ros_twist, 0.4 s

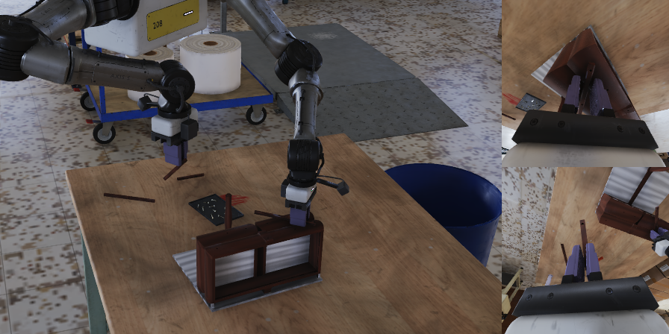R 371 -349 415, 1 0 -100, 0 100 0, 8. L 520 -57 172, 0 0 -100, 25 -97 0, 20. Base. Camera 1321 -1507 1174, -49 74 -46, 83 56 2

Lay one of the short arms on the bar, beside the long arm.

right_twist: {linear: {x: 0.025, y: 0.055, z: 0.027}, angular: {x: 0.15, y: -0.04, z: 0.39}}
right_gripper: {position: 0.000}
left_twist: {linear: {x: -0.001, y: 0.000, z: 0.066}, angular: {x: 0.01, y: -0.03, z: -0.01}}
left_gripper: {position: 0.020}
cmd_vel: {linear: {x: 0.000, y: 0.000}, angular: {z: 0.000}}
